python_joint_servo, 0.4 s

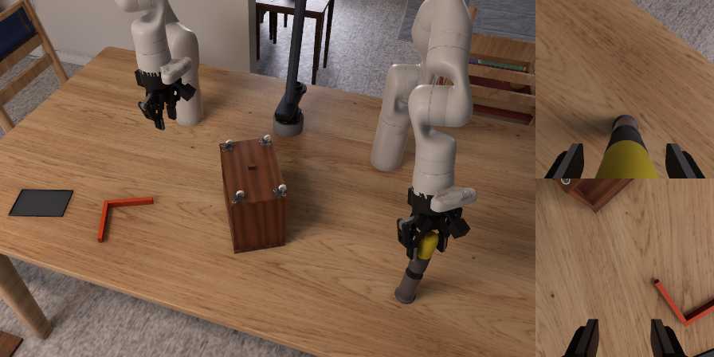R joints -33 18 -68 104 18 70 39, 379 -210 271, 0 0 -100, 98 -18 0, 40. L joints -16 19 -9 110 20 37 135, 511 447 194, 24 19 -95, 62 -78 1, 62. Camera 1150 309 967, -67 -22 -71, -32 95 1
right.servo_j([-0.581, 0.316, -1.193, 1.823, 0.312, 1.219, 0.689])
right.gripper.move(0.040)
left.servo_j([-0.279, 0.335, -0.155, 1.913, 0.341, 0.654, 2.360])
left.gripper.move(0.062)

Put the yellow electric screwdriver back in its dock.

right.servo_j([-0.582, 0.315, -1.193, 1.823, 0.312, 1.219, 0.689])
left.servo_j([-0.275, 0.313, -0.162, 1.905, 0.334, 0.685, 2.362])
